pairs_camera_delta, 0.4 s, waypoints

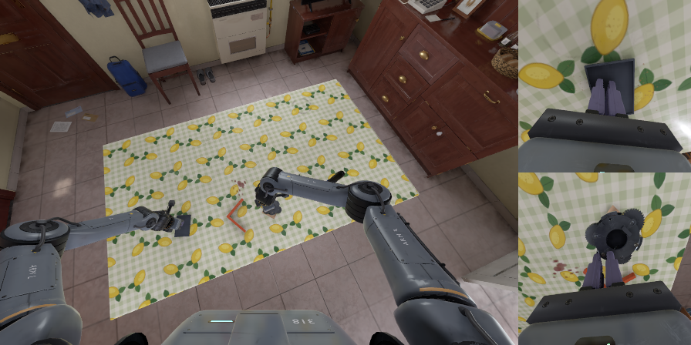R 28 155 856, 0 34 94, 38 87 -31, 11. L -428 272 933, 2 32 95, 96 25 -10, 9. Base. Head 0 69. Camera 983, 0 -36 -93

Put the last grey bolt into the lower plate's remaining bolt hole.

R: position x=+0 y=+0 z=+0 | L: position x=+0 y=+0 z=+1 rotation rx=+0.0 ry=+0.1 rz=-0.1 grip=-9 | base forward=+0 left=+0 turn_left=+0.0 | head pan=-0.1 tilt=+0.0
